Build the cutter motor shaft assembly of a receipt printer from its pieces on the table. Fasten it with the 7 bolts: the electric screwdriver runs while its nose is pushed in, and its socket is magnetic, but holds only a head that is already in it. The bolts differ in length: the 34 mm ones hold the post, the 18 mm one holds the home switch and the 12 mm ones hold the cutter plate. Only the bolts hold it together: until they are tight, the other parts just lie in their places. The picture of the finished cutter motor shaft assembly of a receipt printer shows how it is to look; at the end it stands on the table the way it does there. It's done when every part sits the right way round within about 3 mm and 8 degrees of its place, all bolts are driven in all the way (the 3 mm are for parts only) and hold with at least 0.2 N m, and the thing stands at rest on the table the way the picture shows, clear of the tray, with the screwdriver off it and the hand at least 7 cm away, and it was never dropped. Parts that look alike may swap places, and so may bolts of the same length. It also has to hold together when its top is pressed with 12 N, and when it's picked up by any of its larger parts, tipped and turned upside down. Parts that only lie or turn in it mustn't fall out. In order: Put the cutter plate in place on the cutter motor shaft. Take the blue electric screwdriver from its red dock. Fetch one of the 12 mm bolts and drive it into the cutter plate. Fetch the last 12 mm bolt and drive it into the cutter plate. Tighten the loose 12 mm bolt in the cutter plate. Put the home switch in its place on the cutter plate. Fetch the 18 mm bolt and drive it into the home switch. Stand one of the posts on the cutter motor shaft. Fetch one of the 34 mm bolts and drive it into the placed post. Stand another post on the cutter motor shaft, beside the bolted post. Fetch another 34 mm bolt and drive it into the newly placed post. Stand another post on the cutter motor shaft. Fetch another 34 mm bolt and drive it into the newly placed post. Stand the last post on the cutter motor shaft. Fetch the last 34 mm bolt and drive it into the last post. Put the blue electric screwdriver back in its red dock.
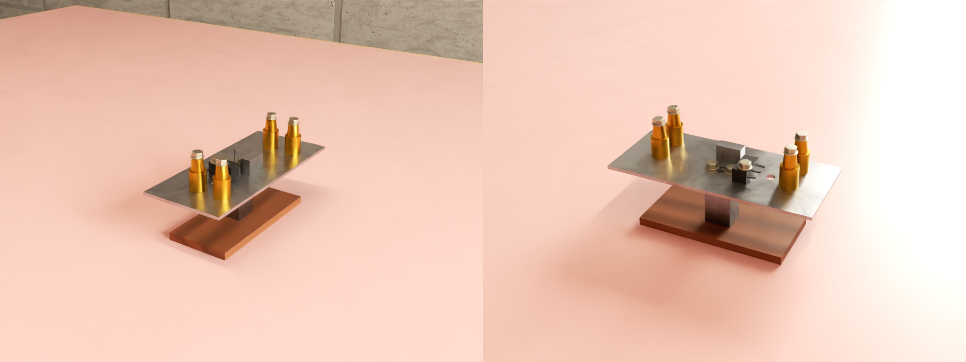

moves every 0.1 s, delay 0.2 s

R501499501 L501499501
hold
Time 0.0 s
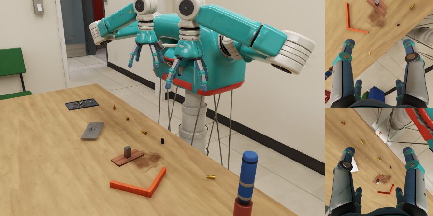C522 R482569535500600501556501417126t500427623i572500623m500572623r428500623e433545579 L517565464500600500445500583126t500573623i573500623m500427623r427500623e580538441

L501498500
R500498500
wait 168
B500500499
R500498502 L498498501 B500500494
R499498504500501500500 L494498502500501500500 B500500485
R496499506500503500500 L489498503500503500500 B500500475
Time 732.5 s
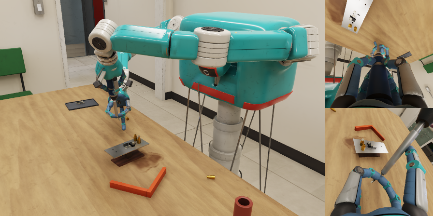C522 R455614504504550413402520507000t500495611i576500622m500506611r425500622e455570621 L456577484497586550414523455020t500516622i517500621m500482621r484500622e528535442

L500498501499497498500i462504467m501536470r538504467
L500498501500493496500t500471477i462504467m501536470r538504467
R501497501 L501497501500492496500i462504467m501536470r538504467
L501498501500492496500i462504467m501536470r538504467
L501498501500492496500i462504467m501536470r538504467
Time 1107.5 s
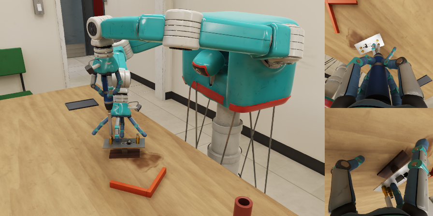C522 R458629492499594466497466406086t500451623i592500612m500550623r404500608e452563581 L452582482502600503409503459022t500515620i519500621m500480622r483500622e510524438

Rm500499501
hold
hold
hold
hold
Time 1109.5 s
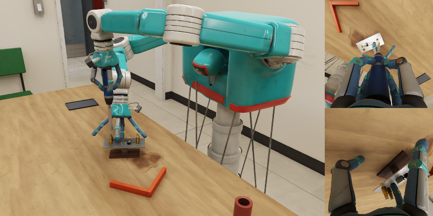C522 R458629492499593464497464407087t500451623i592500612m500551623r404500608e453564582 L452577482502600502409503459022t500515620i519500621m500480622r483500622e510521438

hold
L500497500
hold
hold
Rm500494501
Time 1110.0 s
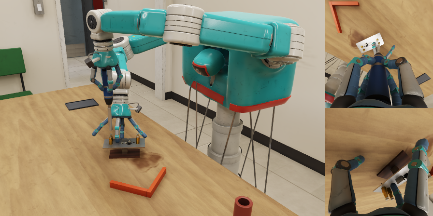C522 R458629492499593464497464407087t500451623i592500612m500551623r404500608e453564582 L452577482502600502409503459022t500515620i519500621m500480622r483500622e510521438

hold
hold
hold
hold
Rm500493501
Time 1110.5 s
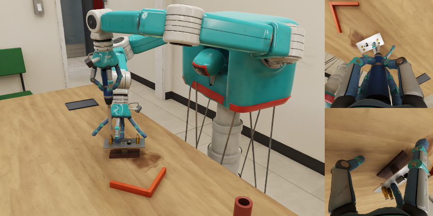C522 R458629492499593465497465407086t500451623i592500612m500551623r404500608e453564582 L452577482502600502409503459022t500515620i519500621m500480622r483500622e510521439

hold
hold
hold
hold
hold
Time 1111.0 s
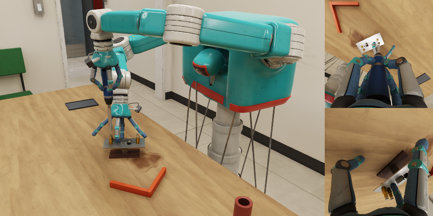C522 R458629492499593464497464407086t500451623i592500612m500550623r404500608e453564582 L452577482502600502409503459022t500515620i519500621m500480622r483500622e510521439

Rm500493501
hold
hold
Rm500492501
hold
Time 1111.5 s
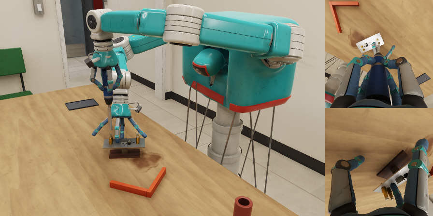C522 R458629492499593464497464407086t500451623i592500612m500550623r404500608e453564582 L452577482502600502409503459022t500515620i519500621m500480622r483500622e510521439

Li462501469
Li462501469
Li462501469
Lr539501466
Lr539501466
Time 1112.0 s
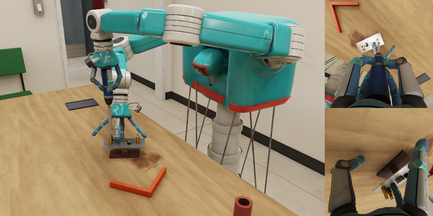C522 R458629491499593464497464407086t500451623i592500612m500550623r404500608e453564582 L452577482502600502409503459022t500515620i519500621m500480622r483500622e510521439

Lr539501466
R502500502 Lr539501466
R501496502 Lr539501466
R501489501 Lr539501466
R501483501 Lr539501466
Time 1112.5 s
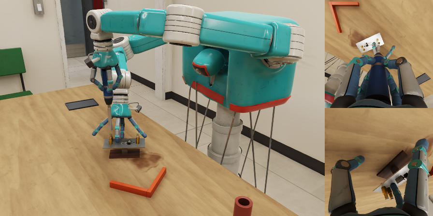C522 R458629492499594465497465406086t500451623i592500612m500550624r404500608e453564582 L452577482502600502409503459022t500515620i519500621m500480622r483500622e510521439

R501486500m500502500 Lr539501466
Rm500506499 Lr539501466
Lr539501466
Lr539501466
R501498501 Lr539501466
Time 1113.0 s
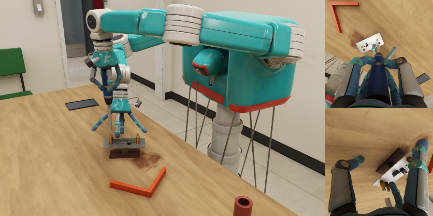C522 R458624492499594466497466406083t500451623i592500612m500547624r404500608e452561582 L452577482502600502409503459022t500515620i519500621m500480622r483500622e510521439

Lr539501466
Lr539501466
Lr539501466
Lr539501466
Lr539501466
Lr539501466
Lr539501466
Lr539501466
Lr539501466
Lr539501466
Lr539501466
Lr539501466
Lr539501466
Lr539501466
Lr539501466
Lr539501466
Lr539501466
Lr539501466
Lr539501466
Lr539501466
Lr539501466
Lr539501466
Lr539501466
Li462501468r539501466
Li462501468r539501466
Li462501468r539501466
Li462501468r539501466
Li462501468r539501466
Li462501468r539501466
Li462501468r539501466
Li462501468r539501466
Li462501468r539501466
Li462501468r539501466
Li462501468r539501466
Li462501468r539501466
Li462501468r539501466
Li462501468r539501466
Li462501468r539501466
Li462501468r539501466
Li462501468r539501466
Li462501468r539501466
Li462501468r539501466
Li462501468r539501466
Li462501468r539501466
Li462501468r539501466
Li462501468r539501466
Li462501468r539501466
Li462501468r539501466
Li462501468r539501466
Li462501468r539501466
Li462501468r539501466
Li462501468r539501466
R500494500 L499497497i462501468r539501466
R499485501e497489500 L496495491i462501468r539501466
R493478506502500500500 L500494484i462501468r539501466
R482476515506500500500 L510493479i462501468r539501466
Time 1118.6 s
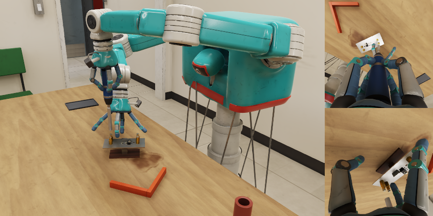C522 R458623492499594466497466406085t500451623i592500612m500549623r404500608e452561582 L452577482502600502409503459022t500515620i519500621m500480622r483500622e510521439

R477487518508500500500 L523494482i462501468r539501466
R479506517508500500500 L536496492i462501468r539501466
R487518512505500499500 L543498506i462501468r539501466
R496516506502500500500 L541497517i462501468r539501466
R500509502 L535497522i462501469r539501466
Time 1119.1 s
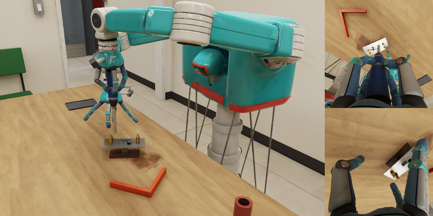C522 R449617499499597476497476403085t500451623i592500612m500549623r404500608e450554584 L460575473502600502409502459022t500515620i519500621m500480622r483500622e515519426

L527497521i462501469r539501466
R501500500 L515498516i462501468r539501466
R501499500 L504501510i462501468r539501466
L499501505i462501468r539501466
Li462501469r539501466
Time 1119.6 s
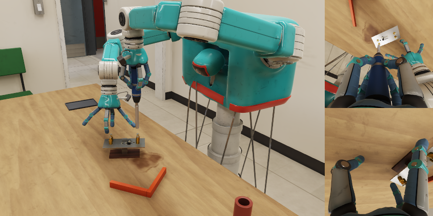C522 R448623500499598478497478403085t500451623i592500612m500549623r404500608e450556584 L476575483502600502409502459022t500515620i519500621m500480622r483500622e518516423

Li462501469r539501466
Li462501469r539501466
L501498500i462501468r539501466
Li462501468r539501466
Li462501469m500539469r539501466
Li462501469r539501466
Li462501469r539501466
Li462501468r539501466
Li462501468r539501466
Li462501468r539501466
Li462501468r539501466
Li462501468r539501466
Li462501468r539501466
Li462501468r539501466
Li462501468r539501466
Li462501468r539501466
Li462501468r539501466
Li462501468r539501466
Li462501468r539501466
Li462501468r539501466
Li462501468r539501466
Li462501468r539501466
Li462501468r539501466
Li462501468r539501466
Li462501468r539501466
Li462501468r539501466
Li462501468r539501466
Li462501469r539501466
Li462501469r539501466
Li462501469r539501466
Li462501468r539501466
Li462501468r539501466
Li462501469r539501466
Lt500476483i462501469r539501466
Li462501469r539501466
Li462501468r539501466
Li462502468r539501466
Li462502468r539501466
Li462502468r539501466
Li462502468r539501466
Li462502468r539501466
Li462502468r539501466
Li462502468r539502466
Li462502468r539502466
Li462502468r539502466
Li462502468r539502466
Li462502468r539502466
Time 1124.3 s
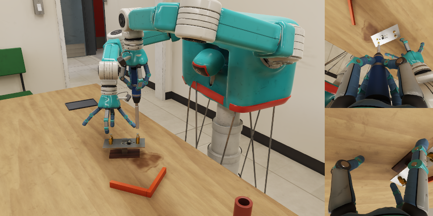C522 R448623500499598478497478403085t500451623i592500612m500549623r404500608e450556584 L475576484502600502409503459022t500515620i519500621m500480622r483500622e517516424

Li462502468r539502466
Li462502468r539502466
Li462502468r539502466
Li462502468r539502466
Li462502468r539502466
Li462502468r539502466
Li462502468r539502466
Li462502468r539502466
Li462502468r539502466
Li462502468r539502466
Li462502468r539502466
Li462502468r539502466
Li462502468r539502466
Li462502468r539502466
Li462502468r539502466
Li462502468r539502466
Li462502468r539502466
Li462502468r539502466
Li462502468r539502466
Li462502468r539502466
Li462502468r539502466
Li462502468r539502466
Li462502468r539502466
Li462502468r539502466
Li462502468r539502466
Li462502468r539502466
Li462502468r539502466
Li462502468r539502466
Li462502468r539502466
Li462502468r539502466
Li462502468r539502466
Li462502468r539502466
Li462502468r539502466
R501499500 L501498501i462502468r539502466
R501504500500501500500 L501501500i462502468r539502466
R501509500501501499500 L501504500i462502468r539502466
R501510500 L501505499i462502468r539502466
R501509500 L501505499i462502468r539502466
R501506500 L501503500i462502468r539502466
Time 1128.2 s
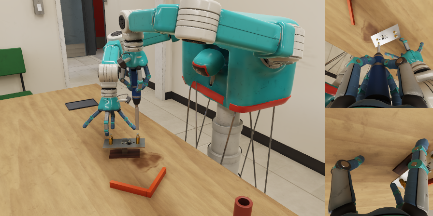C522 R448625500500598479496479402085t500451623i592500612m500549623r404500608e451557583 L475578484502600502409503459022t500515620i519500621m500480622r483500622e517517424

R501503501 L501501501i462502468r539502466
R501501501 Li462502468r539502466
L501499500i462502468r539502466
L501499500i462502468r539502466
L501500500i462502468r539502466
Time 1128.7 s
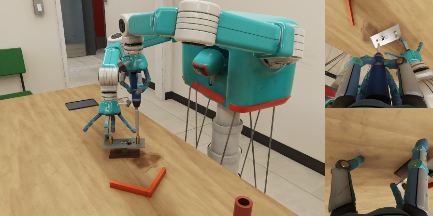C522 R448628500500598479496479402085t500451623i592500612m500549623r404500608e451560583 L475580483502600502409503459022t500515620i519500621m500480622r483500622e517518424

Li462502468r539502466
Li462502468r539502466
Li462502468r539502466
Li462502468r539502466
Li462502468r539502466
Li462502468r539502466
L501501500i462502468r539502466
L501503500i462502468r539502466
R500499500 L501505500i462502468r539502466
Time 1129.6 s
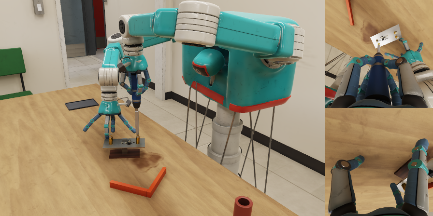C522 R448628500500598479496479402085t500451623i592500612m500549623r404500608e451560583 L475580483502600502409503459022t500515620i519500621m500480622r483500622e516519424

L501505500i462502468r539502466
L501504500i462502468r539502466
L501503500i462502469r539502466
Li462502468r539502466
L501503500i462502468r539502466
